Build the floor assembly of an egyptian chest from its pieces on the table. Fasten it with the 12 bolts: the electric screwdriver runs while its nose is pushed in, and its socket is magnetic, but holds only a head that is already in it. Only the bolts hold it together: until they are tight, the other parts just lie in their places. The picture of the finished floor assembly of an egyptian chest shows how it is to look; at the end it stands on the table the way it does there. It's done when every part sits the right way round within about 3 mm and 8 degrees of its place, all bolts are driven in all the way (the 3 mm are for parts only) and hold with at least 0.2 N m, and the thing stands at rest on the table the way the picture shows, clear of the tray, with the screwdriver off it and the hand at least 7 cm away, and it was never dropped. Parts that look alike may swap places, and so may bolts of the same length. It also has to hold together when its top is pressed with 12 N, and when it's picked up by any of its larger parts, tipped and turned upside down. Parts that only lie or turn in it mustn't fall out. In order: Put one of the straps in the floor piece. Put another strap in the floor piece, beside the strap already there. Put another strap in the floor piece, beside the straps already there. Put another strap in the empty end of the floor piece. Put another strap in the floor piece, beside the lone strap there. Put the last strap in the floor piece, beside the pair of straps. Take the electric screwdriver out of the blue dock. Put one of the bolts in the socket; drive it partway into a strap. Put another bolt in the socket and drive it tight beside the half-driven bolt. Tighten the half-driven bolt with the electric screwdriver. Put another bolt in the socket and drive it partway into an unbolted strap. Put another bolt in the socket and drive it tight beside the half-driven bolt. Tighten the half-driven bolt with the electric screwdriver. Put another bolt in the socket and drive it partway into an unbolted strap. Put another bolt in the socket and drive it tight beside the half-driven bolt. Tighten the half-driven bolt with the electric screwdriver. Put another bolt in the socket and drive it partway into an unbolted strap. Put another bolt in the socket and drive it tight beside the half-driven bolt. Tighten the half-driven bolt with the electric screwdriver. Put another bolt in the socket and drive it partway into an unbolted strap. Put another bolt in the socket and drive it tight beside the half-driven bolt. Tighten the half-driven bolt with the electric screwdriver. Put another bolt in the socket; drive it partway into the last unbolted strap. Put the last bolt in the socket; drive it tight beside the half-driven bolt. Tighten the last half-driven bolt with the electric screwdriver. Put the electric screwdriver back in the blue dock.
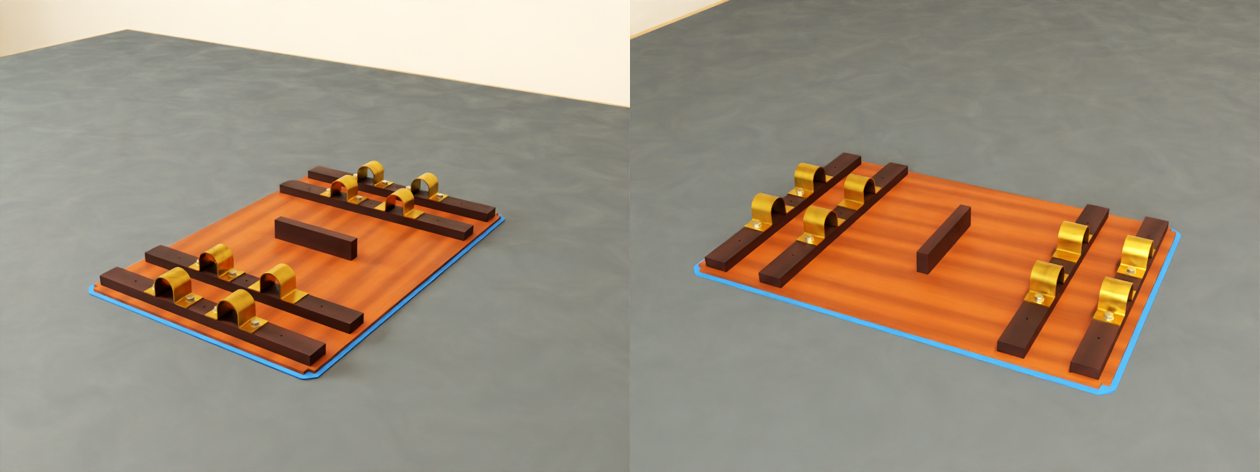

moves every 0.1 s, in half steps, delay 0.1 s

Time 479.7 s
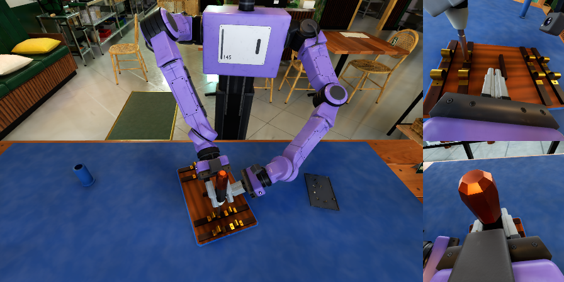C543 R510628321530549418406499466035e461539413 L514654346412546485483500599003e612593413

hold
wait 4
R501502501
R503502503
hold
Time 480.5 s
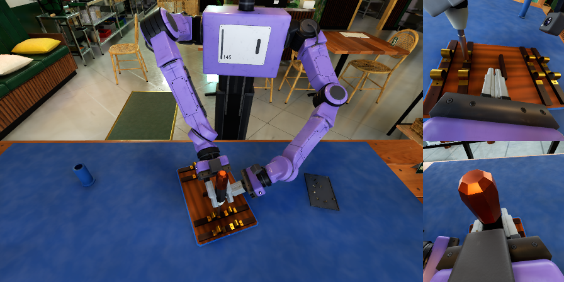C543 R510628321530549418406499466035e462539413 L514654346412546485483500599003e612593413

R504502501
R506502503
hold
hold
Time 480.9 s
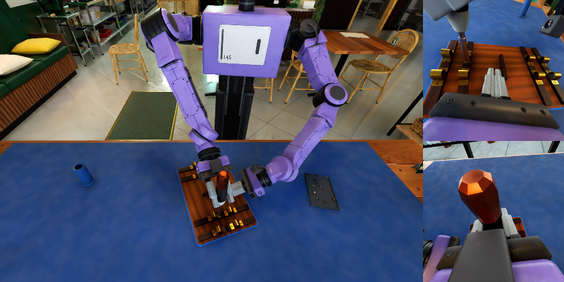C543 R511629321530549418406499465035e462539413 L514654346412546485483500599003e612593413

hold
hold
hold
hold
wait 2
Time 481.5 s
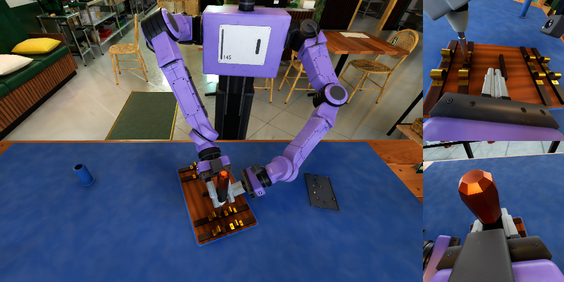C543 R511629321530549418406500465035e462539413 L514654346412546485483500599003e612593413

R499500501e490508501
R499504501 Le500496497
hold
R499500499
hold
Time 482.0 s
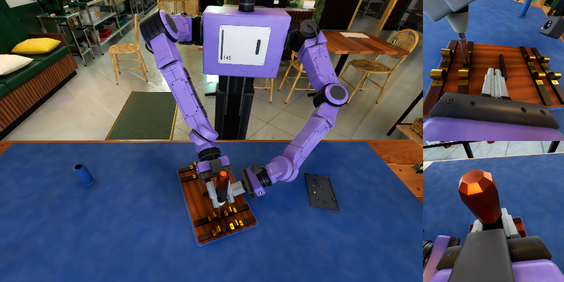C543 R511629321530549418406500466035e461540413 L514654346412546485483500599003e613593412

R496502499
R496500499
R494500497
L500500500
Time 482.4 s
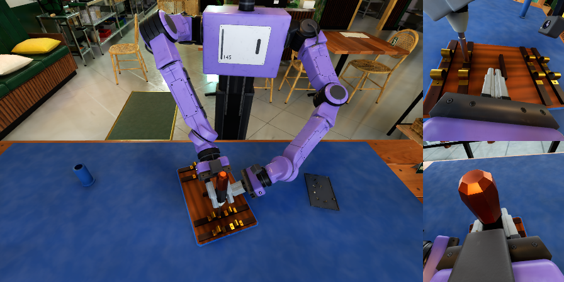C543 R510629321530549418406500465035e461540413 L514654346412546485483500599003e613593412

hold
hold
hold
hold
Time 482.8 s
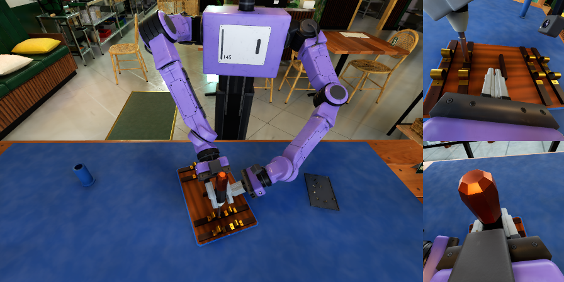C543 R510629321530549418406500465035e460540413 L514654346412546485483500599003e613593412

hold
hold
R501502501
R504502501
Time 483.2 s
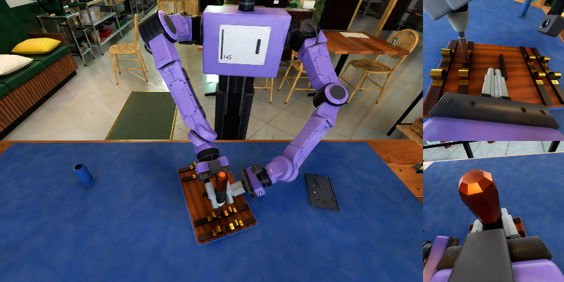C543 R510629320530549418406500465035e460540413 L514654346412546485483500599003e613593412

R506502503
hold
R506502500
R506504500
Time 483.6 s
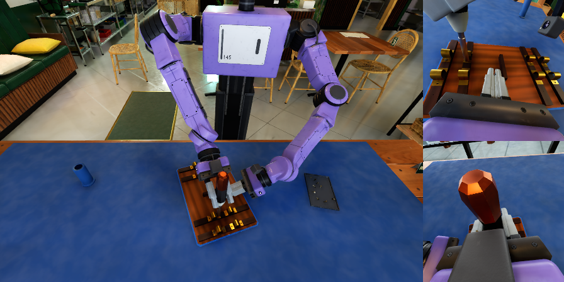C543 R511629321529549418406499466035e461540413 L514654346412546485483500599003e612593412

hold
R506502500
hold
hold
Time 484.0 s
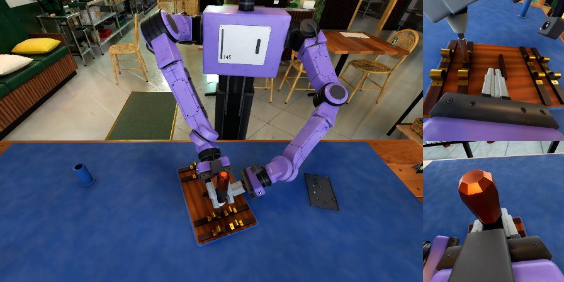C543 R511629321529549418406498466035e462540413 L514654346412546485483500599003e612593412

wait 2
R503502500
R500502500
R496502501
R493502501
R494502500
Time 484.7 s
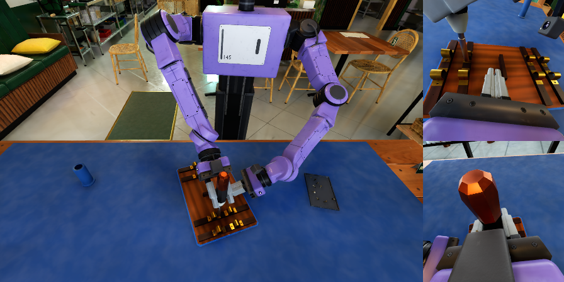C543 R511629321530549418406499465035e461540413 L514654346412546485483500599003e613593412

R494502500
R493502499
hold
hold
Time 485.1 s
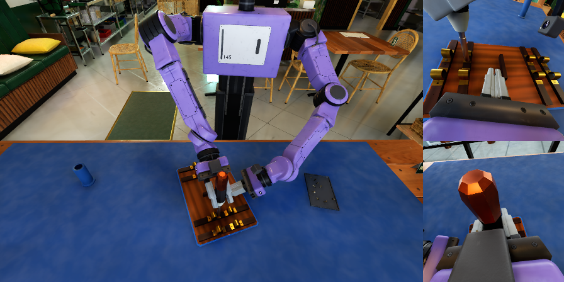C543 R510629321530549418406500465035e460541413 L514654346412546485483500599003e613593412

R496502499
hold
hold
hold
hold
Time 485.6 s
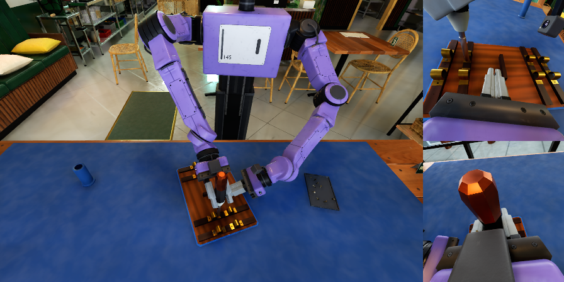C543 R510629321531549418406501465035e460541413 L514654346412546485483500599003e613593412

R497502500
R501502501
R503504500 L500502500
R503506500 L499506499
R500508500 L500510500
R500510500 L500512500
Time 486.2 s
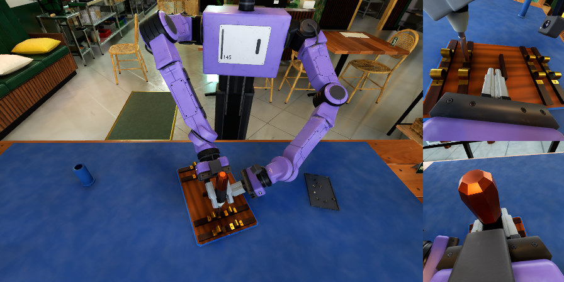C543 R510629321530549418406500466035e461541413 L514655346412546485483500599003e612593412

R500512500 L500512500
L499510499
R500508500 L499508499
L499508499
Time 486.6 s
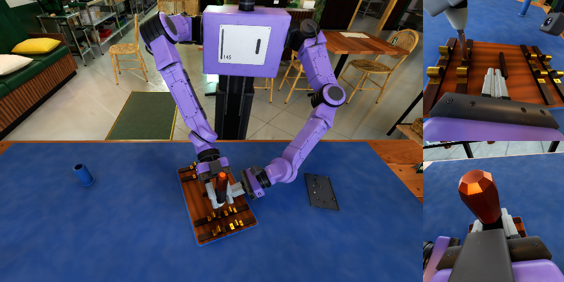C543 R510630321530549418406500466035e461541413 L514656346412546485483500599003e611594413

L499508499
L499508499
R500504500
R500502500 L500508500
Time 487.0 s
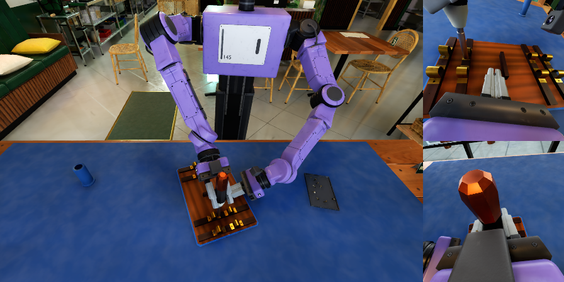C543 R511630321530548418406499466035e461541413 L514657346412545485483500599003e610594413

R500500500
R500498500
hold
R499500499
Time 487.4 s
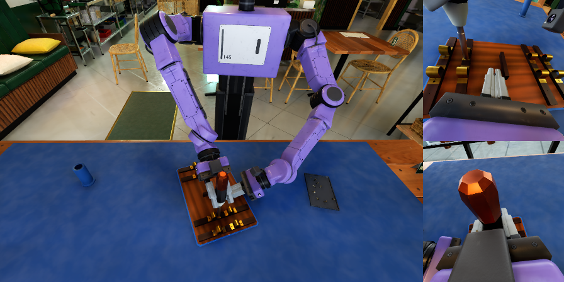C543 R511629321530548418406499465035e461541413 L514657346412545485483500599003e610595413

hold
hold
hold
hold
hold
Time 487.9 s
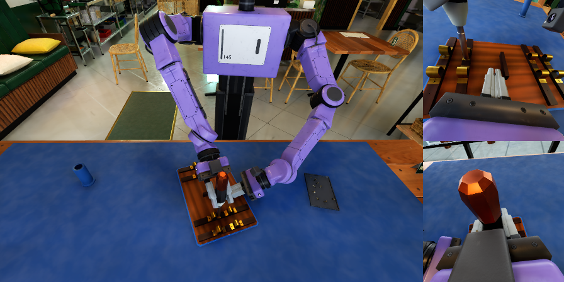C543 R510629321530549418406500465035e461541413 L514657346412545485483500599003e610595413

hold
R500500500
hold
hold
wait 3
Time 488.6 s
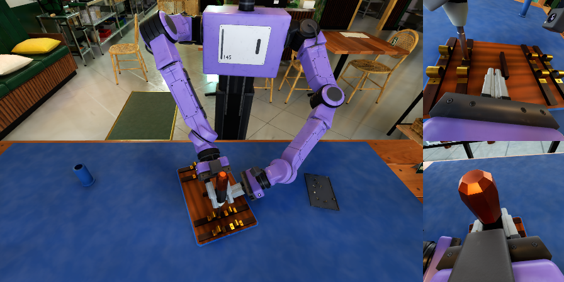C543 R511629321530549418406499465035e461541413 L514657346412545485483500599003e610595413

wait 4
R500496500
R500490500
R501480499
R501468499
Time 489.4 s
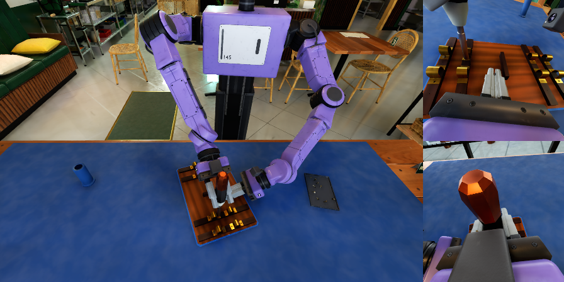C543 R511629321530549418406499465035e461539413 L513657346412545485483500599003e611595413

R501458501
R500448500
R499434499
R500426500
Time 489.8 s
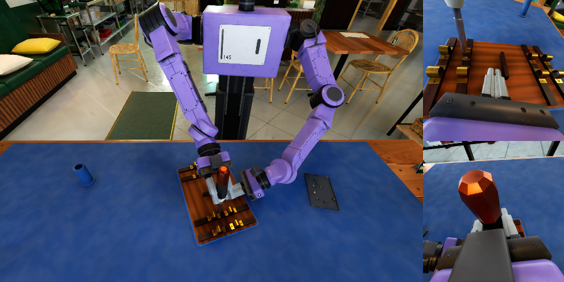C543 R511622321530549418406499465035e461533415 L513657346412545485483500599003e610595413

R504426513500502500500 L507496501
R512434527500504500500 L513482502
R528448551500506500500 L521462502501500499500
R540460572500508500500 L530446504504498499507
